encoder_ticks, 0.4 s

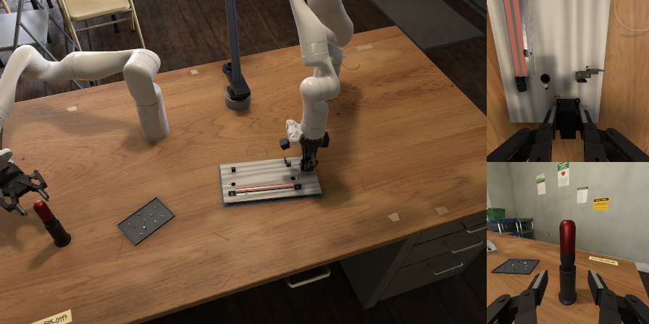R joints -122 99 -76 81 6 68 105, 338 -715 120, 86 50 -9, 50 -87 0, 60. L joints 57 38 33 115 -34 37 101, 397 108 54, 1 0 -100, -98 20 -1, 30. Camera 1155 -357 1109, -60 20 -77, 31 95 0
663,3179,1186,2973,2122,2818,3238,60,2691,2479,2428,3358,1656,2464,3198,30

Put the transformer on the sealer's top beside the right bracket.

663,3179,1186,2973,2122,2818,3238,60,2695,2485,2426,3362,1655,2455,3195,20
